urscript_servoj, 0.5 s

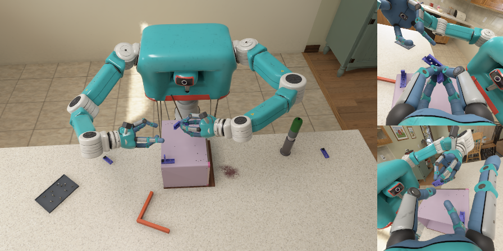R joints 72 44 -34 67 145 -88 84, 508 -122 311, -36 91 -18, 50 3 -86, 26, tips 0 -20 123, 93 0 111, 0 20 124, -96 0 109. L joints 94 45 -76 81 -11 59 -106, 464 -23 292, -36 -89 -27, -49 -6 87, 4, tips 0 9 123, 6 0 122, 0 -9 124, -6 0 124. Torso joints 333. Base. Camera 1151 -21 1088, -65 2 -76, 3 100 -1
servoj([1.2502, 0.7710, -0.5943, 1.1729, 2.5242, -1.5430, 1.4633]) # right
rq_move(202) # right
set_thumb([0.000, -0.020, 0.123]) # right
set_index([0.093, 0.000, 0.111]) # right
set_middle([0.000, 0.020, 0.124]) # right
set_ring([-0.096, 0.000, 0.109]) # right
servoj([1.6358, 0.7912, -1.3211, 1.4057, -0.1918, 1.0270, -1.8518]) # left
rq_move(246) # left
set_thumb([0.000, 0.009, 0.123]) # left
set_index([0.006, 0.000, 0.122]) # left
set_middle([0.000, -0.009, 0.124]) # left
set_ring([-0.006, 0.000, 0.124]) # left
set_torso([0.333])
set_base([0.000, 0.000, 0.0000])

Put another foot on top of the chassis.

servoj([1.2515, 0.7748, -0.5918, 1.1649, 2.5258, -1.5531, 1.4615]) # right
rq_move(201) # right
set_index([0.097, 0.000, 0.107]) # right
rq_move(255) # left
set_thumb([0.000, -0.008, 0.113]) # left
set_index([-0.013, 0.001, 0.110]) # left
set_middle([-0.001, 0.015, 0.108]) # left
set_ring([0.018, 0.001, 0.107]) # left
